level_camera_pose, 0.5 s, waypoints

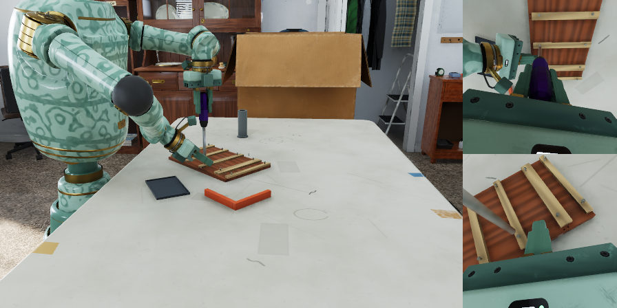R -78 421 1249, 73 61 30, 39 0 -92, 0. L -91 256 1286, 0 100 0, 88 0 47, 27. Base. Camera 458, 0 30 95, 100 1 0
R481605562573561530539500408000 L477564571500600500588500547027 B500500500

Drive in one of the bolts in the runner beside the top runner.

R482608563572562530539500408000 L477565572500600500588500547000
